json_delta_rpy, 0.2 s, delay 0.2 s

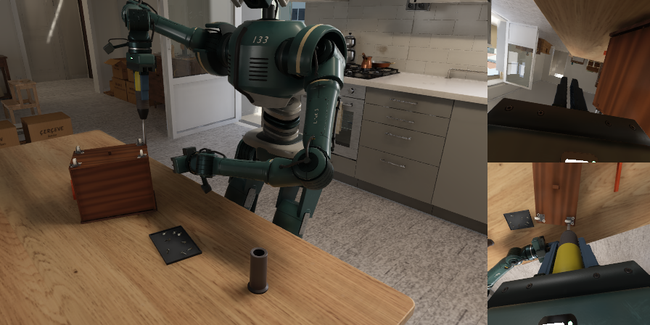R 372 -191 351, 6 1 -100, -13 -99 -2, 37. L 294 -125 137, -18 -95 -26, 98 -18 -1, 8. Base. Camera 886 822 577, -63 -68 -38, -74 68 1

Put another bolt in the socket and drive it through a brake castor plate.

{"right": {"position": {"x": -0.5, "y": 0.9, "z": -2.0}, "grip": 0.01}, "left": {"grip": 0.08}}
